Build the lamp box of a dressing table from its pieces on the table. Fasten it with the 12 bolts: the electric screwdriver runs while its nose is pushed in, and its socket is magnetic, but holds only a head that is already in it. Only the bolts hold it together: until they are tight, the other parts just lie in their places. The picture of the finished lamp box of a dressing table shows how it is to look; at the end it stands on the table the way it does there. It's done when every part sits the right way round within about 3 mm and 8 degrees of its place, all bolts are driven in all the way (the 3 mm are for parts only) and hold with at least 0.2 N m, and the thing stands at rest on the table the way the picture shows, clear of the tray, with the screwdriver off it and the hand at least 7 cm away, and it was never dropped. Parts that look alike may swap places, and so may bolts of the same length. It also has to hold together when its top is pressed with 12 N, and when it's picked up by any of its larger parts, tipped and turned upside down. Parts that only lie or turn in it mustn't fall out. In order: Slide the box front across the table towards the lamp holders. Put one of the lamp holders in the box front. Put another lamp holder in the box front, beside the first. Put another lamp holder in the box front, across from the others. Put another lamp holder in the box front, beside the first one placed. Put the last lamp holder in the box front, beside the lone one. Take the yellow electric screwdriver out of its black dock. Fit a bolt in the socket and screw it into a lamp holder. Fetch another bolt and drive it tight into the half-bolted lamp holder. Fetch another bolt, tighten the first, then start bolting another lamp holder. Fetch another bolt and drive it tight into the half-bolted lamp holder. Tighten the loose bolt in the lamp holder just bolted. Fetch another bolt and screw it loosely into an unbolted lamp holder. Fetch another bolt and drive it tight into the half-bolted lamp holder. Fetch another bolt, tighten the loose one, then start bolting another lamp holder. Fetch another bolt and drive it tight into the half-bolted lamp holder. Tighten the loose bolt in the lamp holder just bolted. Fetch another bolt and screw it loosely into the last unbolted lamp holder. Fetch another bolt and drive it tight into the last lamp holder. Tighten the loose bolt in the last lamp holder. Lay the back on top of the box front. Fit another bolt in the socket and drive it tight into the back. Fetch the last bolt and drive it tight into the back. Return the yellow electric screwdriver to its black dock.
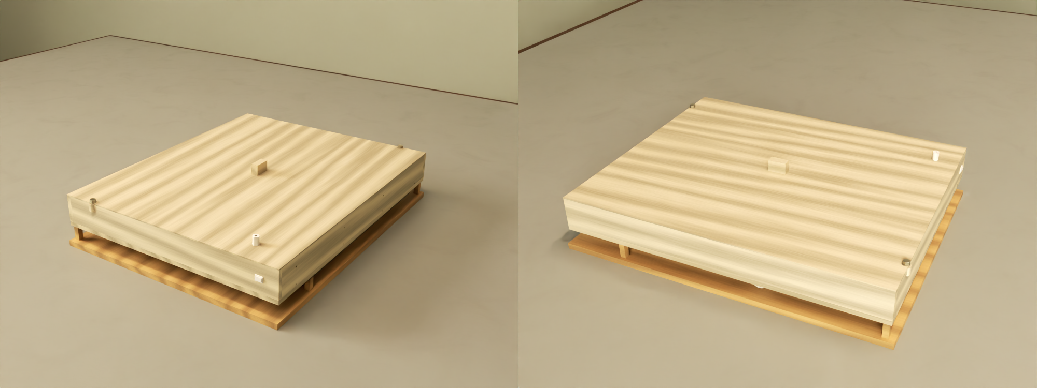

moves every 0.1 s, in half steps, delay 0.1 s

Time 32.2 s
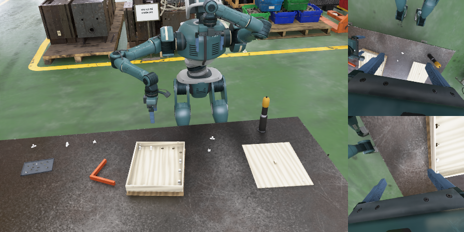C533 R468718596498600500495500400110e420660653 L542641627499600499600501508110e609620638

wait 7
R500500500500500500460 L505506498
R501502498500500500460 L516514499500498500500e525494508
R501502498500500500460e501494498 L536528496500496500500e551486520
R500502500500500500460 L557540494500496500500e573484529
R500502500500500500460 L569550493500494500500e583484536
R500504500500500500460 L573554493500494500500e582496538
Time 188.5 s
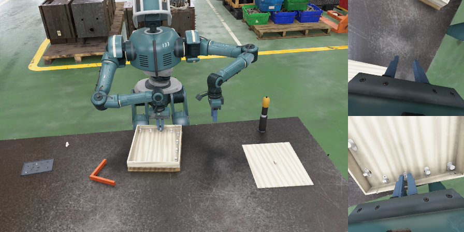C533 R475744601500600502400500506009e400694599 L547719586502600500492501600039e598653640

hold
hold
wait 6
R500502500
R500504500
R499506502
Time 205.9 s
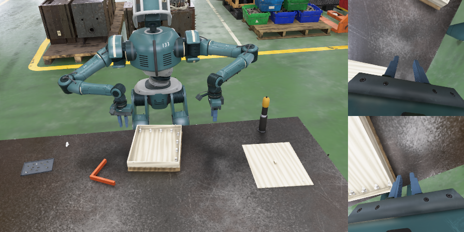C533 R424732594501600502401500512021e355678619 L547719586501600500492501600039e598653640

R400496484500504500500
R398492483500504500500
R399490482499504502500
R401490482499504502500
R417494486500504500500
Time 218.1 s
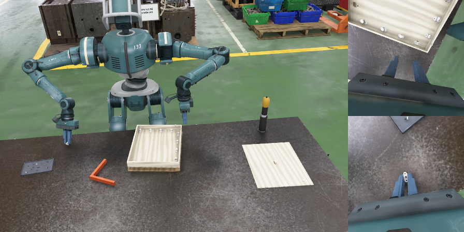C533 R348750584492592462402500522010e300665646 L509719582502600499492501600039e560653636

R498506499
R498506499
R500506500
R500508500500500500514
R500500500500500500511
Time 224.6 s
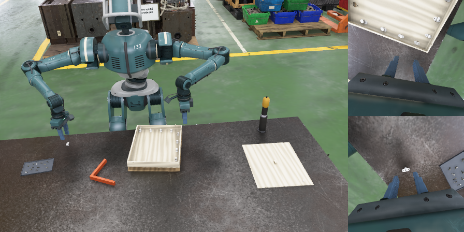C533 R347738584498600500479500402039e301664640 L509719582502600499492501600039e560653636

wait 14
R500504500
R502516501
R501532503502502501500
R501548503
R499554502500502500500
R502544501
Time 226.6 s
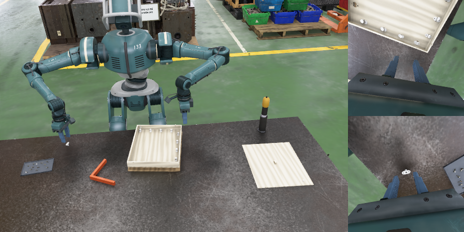C533 R347744584497600501478500403039e302667639 L509719582502600499492501600039e560653636

R501526498
R501512498
hold
hold
R500500500500500500496
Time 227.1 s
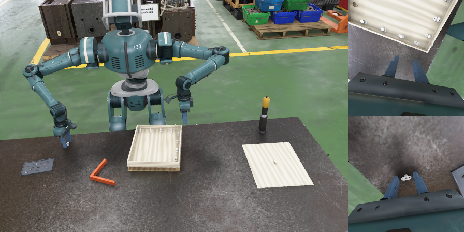C533 R348751584498600501477500403039e303669638 L509719582502600499492501600039e560653636

hold
R500500500500500500496
R500500500500500500496
R500500500500500500496
R500500500500500500496
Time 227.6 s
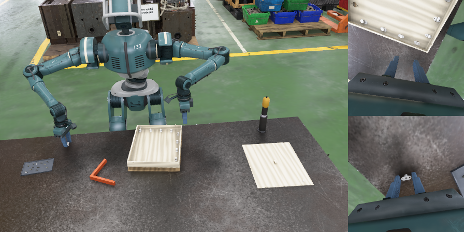C533 R348751584498600501477500403029e303669638 L509719582502600499492501600039e560653636

R500500500500500500496
R500500500500500500496
hold
R500500500500500500496
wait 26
L500500500500500500496
R500488500 L494500499500506504500
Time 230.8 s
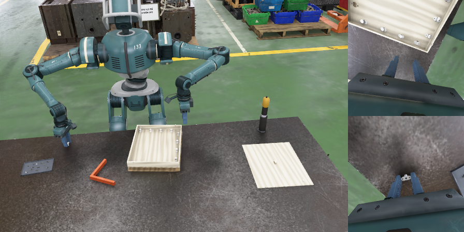C533 R348751584498600501477500403026e303669638 L509719582502600499492501600037e560653636

R498472499 L483500498498512512496
R502448496 L469502495496524525500
R507428495499500497500 L452502493492538537496
R528430494500498487500 L443504493488544545500
R557446494503494472500e498484495 L437504495482544547496
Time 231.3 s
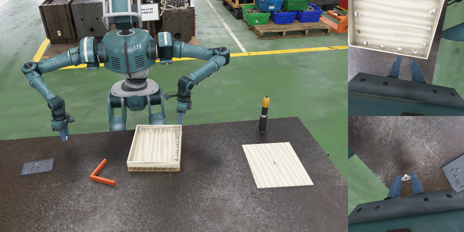C533 R349739583499600500477500403026e302666639 L500719581480598497514506599027e561655638

R584464490503492459500 L437504495478544547500
R605478485502490449500 L437502495476544546496
R616486488500490444500 L438500493472542546500
R619484492499490441500 L437500492466538548500
R617480491499490441500 L438500493463536546500
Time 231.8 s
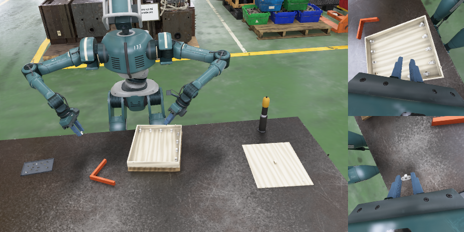C533 R374731581541591504488510401026e303667636 L483719579438578493542540581019e562661641

R616480488496492442500 L437498495461532545500
R615480487496492442500 L437496495458530546500
R611480490496494442500 L440494494454526546500
R601478492495496445500 L446494495456520542500e482554495
R594478492494496450500 L453496496457516539500
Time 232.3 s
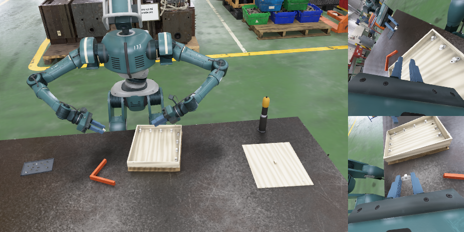C533 R405725579582557508502511401026e309679629 L467718578410542491534582546019e559673641

R585480492494496454500 L457494496459514535500e466588514
R572484492494498463500 L463496497467510528500e453616534
R560486493496500469500 L471498499475504523500e439624545
R556484493497500471500 L474496498476502521500e419624548
R556486493497498471500 L472496497476502519500e394620544
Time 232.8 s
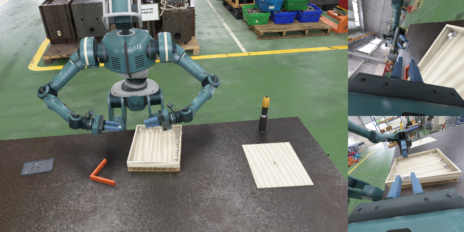C533 R425721577597524508507505400026e320695626 L457717577401513491511598514019e548698646

R564486495498498470500 L463500494479500518500e372610535
R564488497497500471500 L456500493485500515500e368588524
R547492500498502483500 L462500496491500509500e409550511
R525496499 L474500498
L488498501e486506502
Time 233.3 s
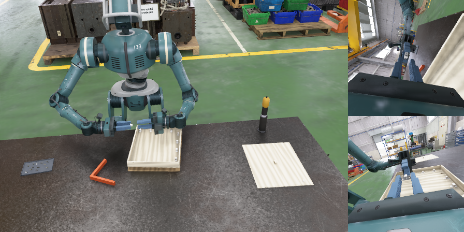C533 R439717576600503508508500400026e333707625 L447717576400499491499600500019e519723654

hold
R500500500 L500500500
hold
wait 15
L498500499
L492500498
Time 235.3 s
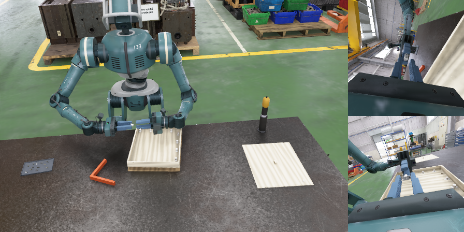C533 R440717576600503508508500400026e334707624 L447717576400499491499600500019e517724654

L485502499
L479502498
L477500497
L479498496
L488498498
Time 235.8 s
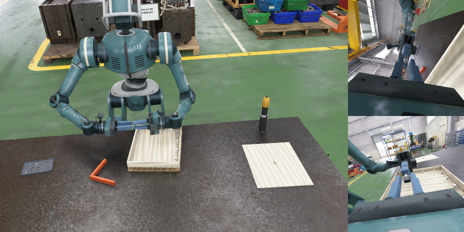C533 R440717576600503508508500400026e334707624 L442717575400499491499600500019e514725653

hold
L497500501
L499500502500500500481
L500500500
hold
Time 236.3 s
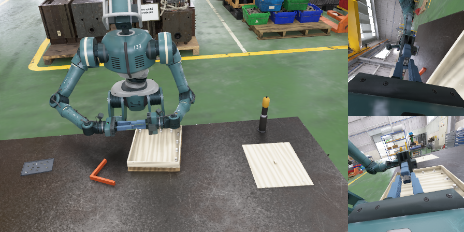C533 R440717576600503508508500400026e334707624 L441717575400499491499600500010e514725652

hold
hold
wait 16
R500500500500498500515
R500500500500498500513
hold
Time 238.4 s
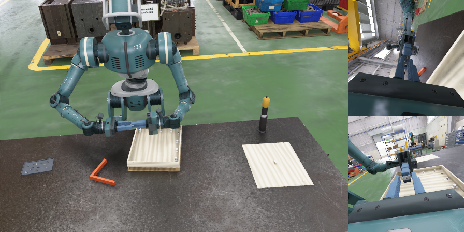C533 R440717576600503509508501400036e334707624 L441717575400499491499600500009e514725652

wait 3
R497500501
R491500500
R479498498 L502500501
R454498497500500504500 L512502499501500498500
R432498496498500512500 L524502497500500496500
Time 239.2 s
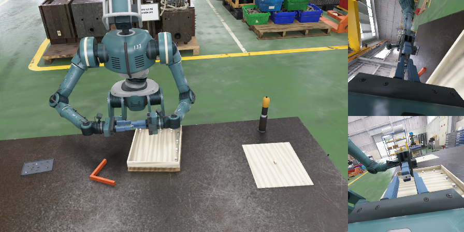C533 R438717575600503509508500400039e333707625 L441717575400499491499600500009e514725652

R419500496498500530500 L542506484500500482500
R417504495497500548500 L553512471499500468500
R416508497496500561500 L553518455500500453500
R415508499495498567500 L549524444500502439500
R414506496495498570500 L553526437498502434500
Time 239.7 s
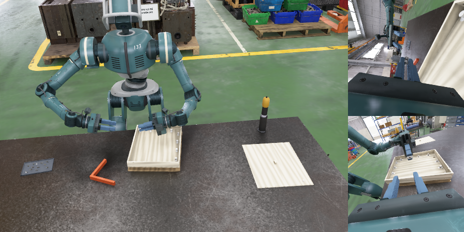C533 R417718574593536508508500400039e317689625 L451719569403521491521598500009e523719646

R412504495495500570500 L560526436499502432500
R412504495495500570500 L560522436501502433500
R411504497495500570500 L559518438501504433500
R410502496495500570500 L561518439501504433500e485440425
R408500495496500568500 L563518440501504433500
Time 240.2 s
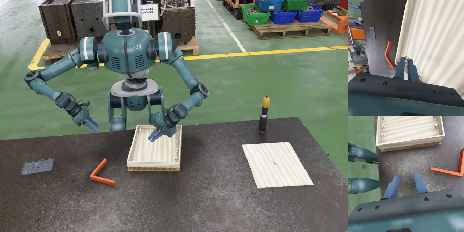C533 R394719573552586504508500400039e310671623 L466726553433574494575567499009e530701624

R414496496496500563500 L560518441501506433500
R428494496496500556500 L555516441502506436500
R451496499498498539500 L546516447502504445500
R474498502500498522500 L536520458502504456500
R490500502 L523522474500504473500
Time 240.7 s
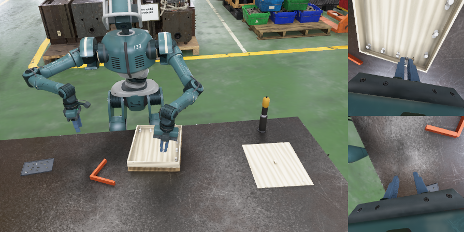C533 R373718572501600500507499400039e312666618 L482731537486599498599514496009e520686606

R497500501501500503500 L511520488499502488500
L504514497
hold
hold
hold
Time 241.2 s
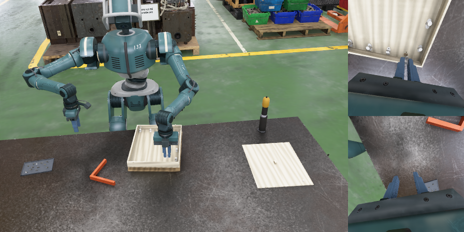C533 R372718572497600500507500400039e312666618 L485735533499600498600501494009e515683603

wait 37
L501506498
L501514498
L501524498
L501534498
L501534498
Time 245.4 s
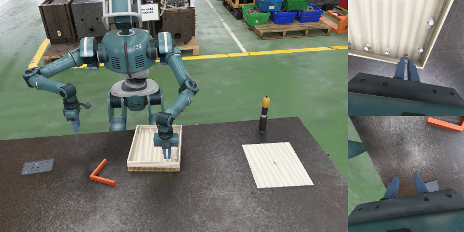C533 R372718572497600500507500400039e312666617 L485738533499600498600501494009e515684603

L501528498
L499520497
L498514499
hold
hold
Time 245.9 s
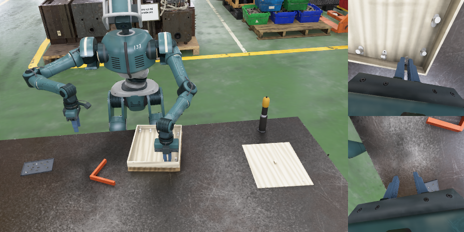C533 R372718572497600500507500400039e312666617 L485745532499600498600501494009e513686603

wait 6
L500502500
L502504501
L502506501
L500508500
L498510499
